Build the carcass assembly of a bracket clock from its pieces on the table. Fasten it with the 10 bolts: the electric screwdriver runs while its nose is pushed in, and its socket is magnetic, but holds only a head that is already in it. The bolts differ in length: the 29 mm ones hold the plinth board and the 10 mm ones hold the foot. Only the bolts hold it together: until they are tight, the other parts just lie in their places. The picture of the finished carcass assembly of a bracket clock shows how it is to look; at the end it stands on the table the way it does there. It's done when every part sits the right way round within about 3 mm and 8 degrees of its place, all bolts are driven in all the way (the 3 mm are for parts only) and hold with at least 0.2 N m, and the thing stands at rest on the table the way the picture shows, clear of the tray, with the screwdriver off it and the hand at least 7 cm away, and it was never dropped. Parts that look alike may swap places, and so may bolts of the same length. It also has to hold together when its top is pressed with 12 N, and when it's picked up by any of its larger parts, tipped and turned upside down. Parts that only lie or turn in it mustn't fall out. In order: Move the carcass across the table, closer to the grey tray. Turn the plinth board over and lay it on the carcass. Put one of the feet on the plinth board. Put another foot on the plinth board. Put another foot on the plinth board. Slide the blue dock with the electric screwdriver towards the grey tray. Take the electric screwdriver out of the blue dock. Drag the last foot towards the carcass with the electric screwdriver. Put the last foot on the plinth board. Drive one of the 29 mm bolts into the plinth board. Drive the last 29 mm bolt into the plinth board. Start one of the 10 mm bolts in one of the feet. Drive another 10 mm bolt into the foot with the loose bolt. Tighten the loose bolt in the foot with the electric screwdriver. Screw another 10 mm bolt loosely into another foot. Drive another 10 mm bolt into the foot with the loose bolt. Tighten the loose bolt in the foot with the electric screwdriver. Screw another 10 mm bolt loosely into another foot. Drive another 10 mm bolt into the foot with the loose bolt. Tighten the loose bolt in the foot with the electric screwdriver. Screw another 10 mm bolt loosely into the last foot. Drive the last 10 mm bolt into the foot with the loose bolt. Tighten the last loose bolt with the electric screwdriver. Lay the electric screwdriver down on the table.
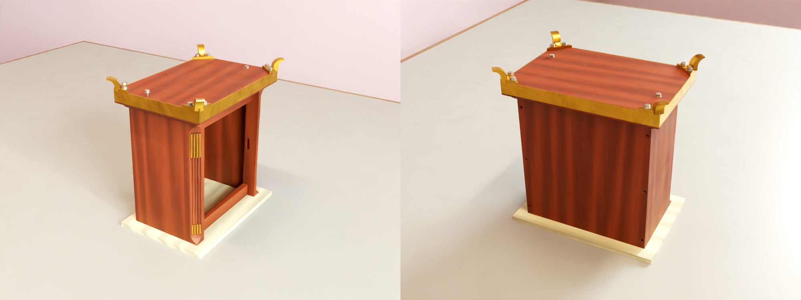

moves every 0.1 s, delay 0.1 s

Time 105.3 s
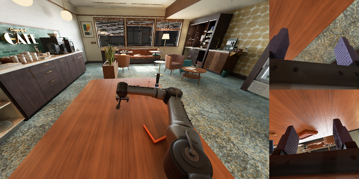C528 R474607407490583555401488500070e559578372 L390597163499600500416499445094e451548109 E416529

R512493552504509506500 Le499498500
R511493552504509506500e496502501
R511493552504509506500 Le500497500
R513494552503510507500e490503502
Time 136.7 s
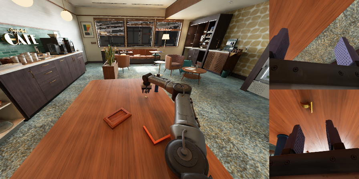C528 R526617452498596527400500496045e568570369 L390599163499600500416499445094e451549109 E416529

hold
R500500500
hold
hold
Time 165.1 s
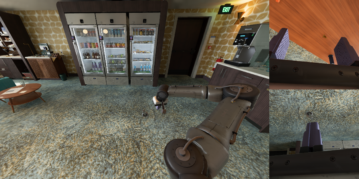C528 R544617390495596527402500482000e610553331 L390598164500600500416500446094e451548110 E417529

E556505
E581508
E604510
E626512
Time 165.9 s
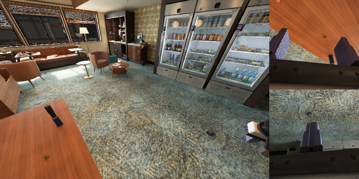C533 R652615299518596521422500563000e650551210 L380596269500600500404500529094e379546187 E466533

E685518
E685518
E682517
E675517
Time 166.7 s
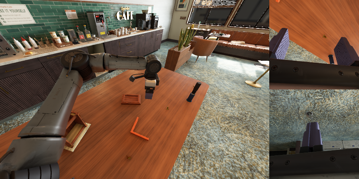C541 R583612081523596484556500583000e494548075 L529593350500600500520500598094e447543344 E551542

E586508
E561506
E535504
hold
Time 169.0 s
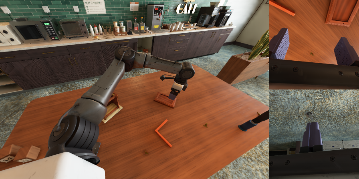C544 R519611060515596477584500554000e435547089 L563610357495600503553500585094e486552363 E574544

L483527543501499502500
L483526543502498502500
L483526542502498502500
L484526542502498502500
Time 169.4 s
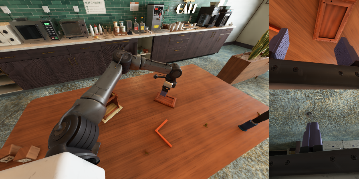C544 R519611060515596477584500554000e435547089 L556621375492600505552500586094e481557366 E574544

L485526541502498502500
L488521533502499502500
L491515523
L496508512
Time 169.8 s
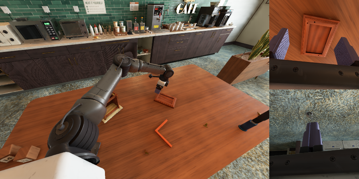C543 R519611060515596477584500554000e435547089 L550631390488599507550500587094e479563367 E574544

hold
hold
hold
L500500500
hold
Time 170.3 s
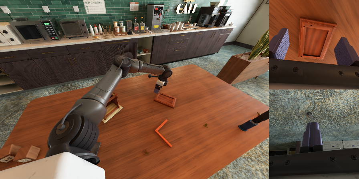C544 R519611060515596477584500554000e435547089 L549633393489599507550500587094e479564367 E574544

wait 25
L504503499500500500460
L513510496499500498460
L522516493498500497460
L525518492497499496460
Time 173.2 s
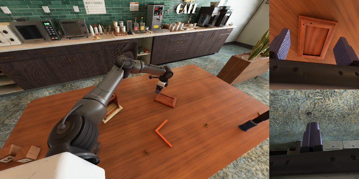C543 R519611060515596477584500554000e435547089 L553635392490599506550500587085e481565367 E574544

L526518492497500495460
L526519492498500495468
L525519493498500496500
L523520493498500496500
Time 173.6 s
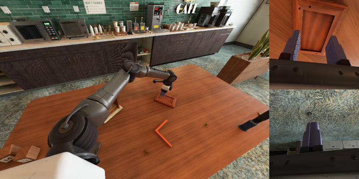C543 R519611060515596476584500554000e435547089 L563643388496600502550500587049e491570363 E574544

L518521494498500497500
L510522496499500498500
L504522499
L501519501
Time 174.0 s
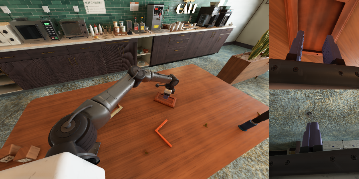C544 R519611060515596476584500554000e435547089 L570652386500600500550500587040e498577359 E574544

L500515500
L500512500
L500508500500500500523
hold
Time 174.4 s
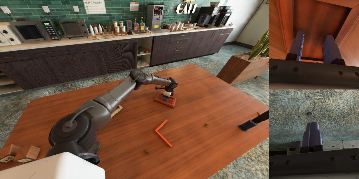C544 R519611060515596477584500554000e435547089 L570659386500600500550500587040e500581358 E574544

hold
hold
hold
hold
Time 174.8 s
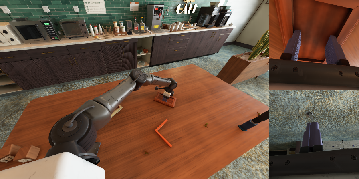C544 R519611060515596477584500554000e435547089 L570659386500600500550500587054e500582358 E574544

hold
hold
hold
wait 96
R502500500500500500540 L500499500
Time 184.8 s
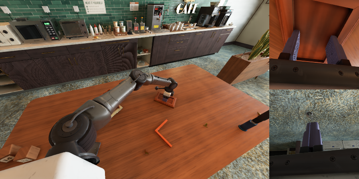C544 R519611060515596477584500554000e435547089 L570659386500600500550500587055e500582358 E574544

R513502498496496499540 L500491500
R528505497492492497540 L500480499
R542507496488488496540 L502474494500499499500e493481506
R550508497486486495538e532511480 L503475487500498500500
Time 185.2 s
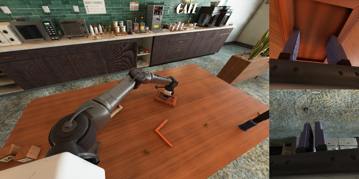C544 R527612059519594471579503561012e439548087 L570654386500600500550500587055e499580359 E574544

R553507498485485494500 L505477473500496500500
R555506501485485493500e535515482 L505479461500495500500
R554504506486485493500 L506480455500494500500
R554502511487484492500e535516486 L506480454500494500500e500483500
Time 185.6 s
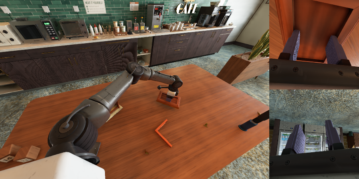C544 R549615059535584457565511575045e453552079 L572645373500600500544500590055e496571361 E574544

R554501515487484492500 L507479454500494500500
R552501518488484492500e534516490 L506479454499494500500
R551500522488484491500 L506479454499494500500e507486495
R548497524489484491500 L506479454499494500500
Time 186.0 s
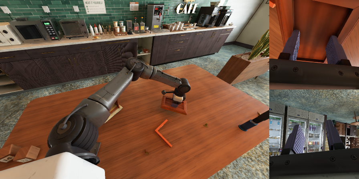C544 R572615065554571454548519586045e468558073 L574636353500600500536500593055e496565360 E574544

R547496529490484491500 L507479454500494500500
R545495532491484491500 L507480454500494501500
R543495535491483491500 L507479454499494501500e515485489
R540496536491483491500e531513499 L507479454499494500500
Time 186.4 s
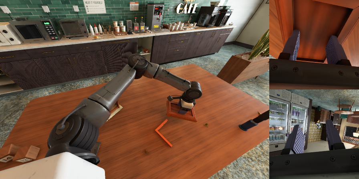C544 R591613078572556459530528591045e482563071 L577627334499600501527500596055e501559357 E574544

R537496538492484491500 L506479454500494500500
R535495540492484491500 L505480453500494500500
R533495543492483491500 L506479453500494500500
R531494546493483491500 L506479454500494500500e519485481
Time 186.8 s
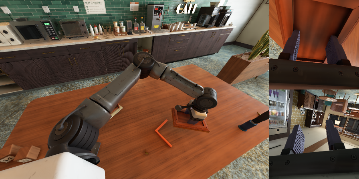C544 R607612094587541473512537592045e495569071 L579620314500600500518500598055e508554352 E574544

R528493549493483491500 L506480454499494500500
R526493549494484491500 L506480455499494500500
R522494550494484491500 L506480456500495500500e519486476
R519493552493483491500 L506481457500495500500
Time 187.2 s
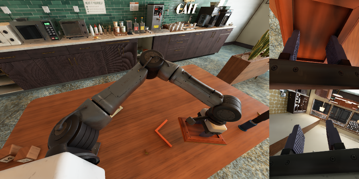C544 R619609115596528491495545589045e509572074 L582612295500600500509500600055e516549343 E574544

R516493553493483491500 L505485465500496500500
R513493553494483491500 L504489475500497500500
R510494554494483491500 L502493487
R508495555494484491500 L500497496499499500500
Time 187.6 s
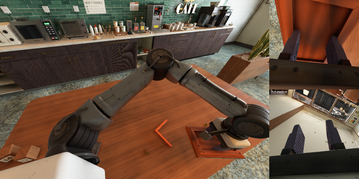C544 R626606137598515513480555581045e521575078 L584606281500600501503499600055e522544334 E574544

R506495555494484491500
R503495555494483491500e526505515
R499495554494483491500
R496495554494483491500
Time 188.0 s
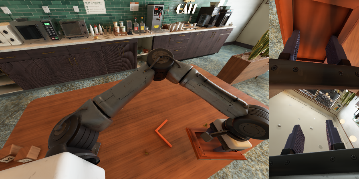C544 R628605161593505536470566569045e532579083 L583607281500600500502500600055e523545334 E574544

R494497555494483491500e524507517
R492496555494483490500
R490496554494484490500
R487497554494484491500 L501498500
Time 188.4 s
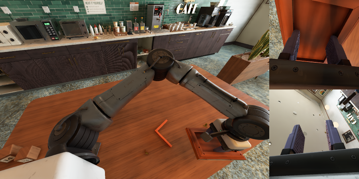C544 R625603184582497557465576555045e542581091 L583606281499600500503500600055e523544334 E574544

R484498553494483491500
R481499551494483490500e520506520
R479499550494483489500
R477500550494483489500
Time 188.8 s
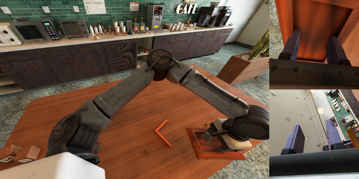C544 R618602207565492576465585539045e551585099 L583606281499600500503500600055e523544334 E574544

R476501549493484489500
R474502548493484489500
R472502547494484489500e518506525
R470504546494483489500 Le500497498
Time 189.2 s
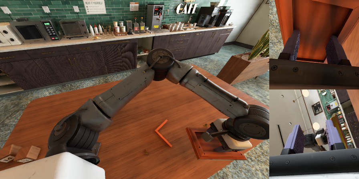C544 R607602227544492590473594522045e559588109 L583606281500600500503500600055e523544334 E574544

R468504545493483488500
R466506543493484487500
R465507541494485487500
R466507538494485488500
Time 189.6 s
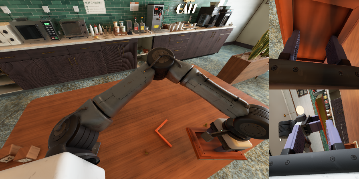C544 R593604246520495598487599508045e566591121 L583606281499600500503500600055e523543333 E574544

R472505531495488490500
R481503522497491493500
R489502511498495496500
hold
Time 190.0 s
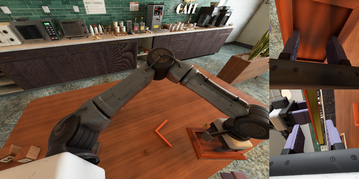C543 R583606258504499600499600501045e571590131 L583606281499600500503500600055e523543333 E574544

R500501500
hold
hold
hold
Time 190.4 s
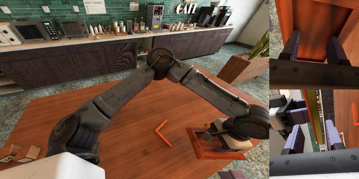C544 R582607258503500600500600500045e572589132 L583606281500600500503500600055e523543334 E574544

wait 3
B500500501
B500500502
B500500504
B500500505
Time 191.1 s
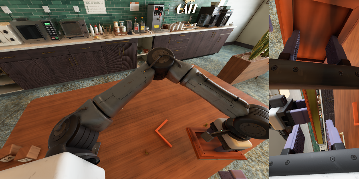C544 R582607258503500600500600500045e572589132 L583606281500600500503500600055e523543334 E574544

B500500506
B500500508
B500500509
B500500510
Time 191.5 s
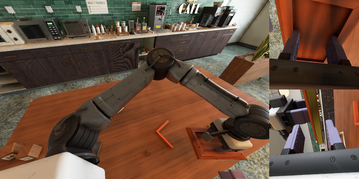C544 R582607258503500600500600500045e572589132 L583606281500600500503500600055e523543334 E574544

B500500511
B500500513
B500500514
B500500515
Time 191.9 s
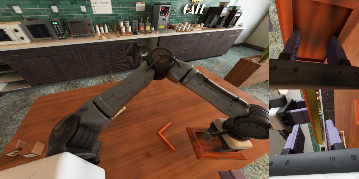C544 R582607258503500600500600500045e572589132 L583606281500600500503500600055e523543334 E574544

B500500515
B500500516
B500500516
B500500517
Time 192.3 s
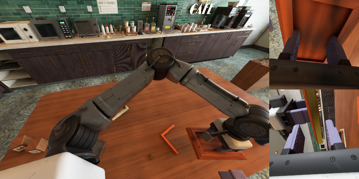C544 R582607258503500600500600500045e572589132 L583606281500600500503500600055e523543334 E574544

B500500518
B500500518
B500500518
B500500518
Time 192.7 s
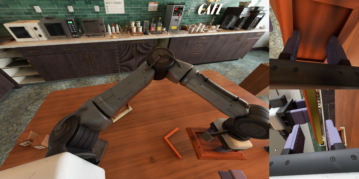C544 R582607258503500600500600500045e572589132 L583606281500600500503500600055e523543334 E574544

B500500518
B500500518
B500500518
B500500518
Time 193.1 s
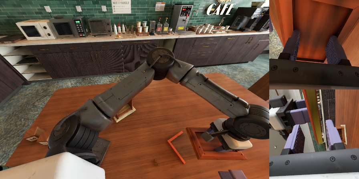C544 R582607258503500600500600500045e572589132 L583606281500600500503500600055e523543334 E574544

B500500517
B500500517
B500500516
B500500515
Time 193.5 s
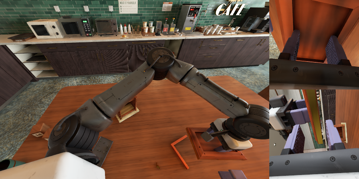C544 R582607258503500600500600500045e572589132 L583606281500600500503500600055e523543334 E574544

B500500514
B500500513
B500500512
B500500511
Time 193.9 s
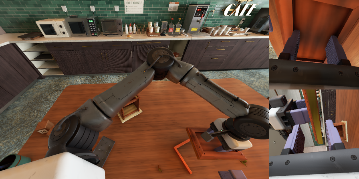C544 R582607258503500600500600500045e572589132 L583606281500600500503500600055e523543334 E574544

B500500510
B500500509
B500500508
B500500506
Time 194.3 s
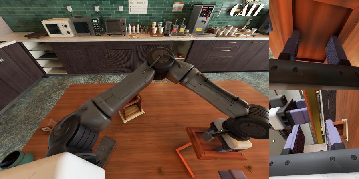C544 R582607258503500600500600500045e572589132 L583606281500600500503500600055e523543334 E574544

B500500505
B500500503
B500500502
hold
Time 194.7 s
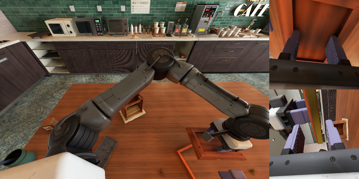C544 R582607258503500600500600500045e572589132 L583606281500600500503500600055e523543334 E574544

B500500501
B500500502
B500500504
B500500506
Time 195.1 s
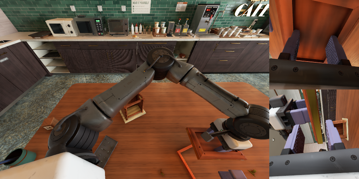C544 R582607258503500600500600500045e572589132 L583606281500600500503500600055e523543333 E574544

B500500507
B500500508
B500500509
B500500510
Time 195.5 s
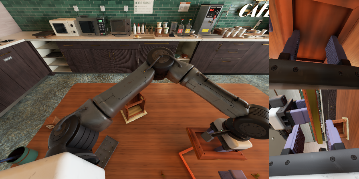C544 R582607258503500600500600500045e571589132 L583606281500600500503500600055e523543333 E574544

B500500511
B500500513
B500500514
B500500515
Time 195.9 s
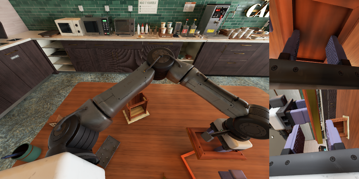C544 R582607258503500600500600500045e571589132 L583606281500600500503500600055e523543333 E574544

B500500515
B500500516
B500500517
B500500518
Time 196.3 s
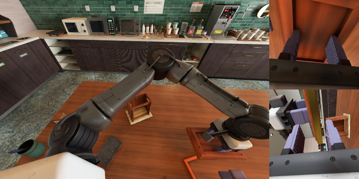C544 R582607258503500600500600500045e571589132 L583606281500600500503500600055e523543333 E574544

B500500518
B500500518
B500500518
B500500518
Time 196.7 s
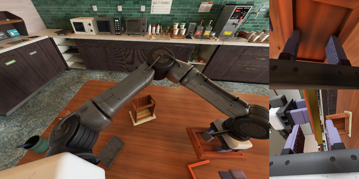C544 R582607258503500600500600500045e571589132 L583606281500600500503500600055e523543333 E574544

B500500518
B500500518
B500500518
B500500517
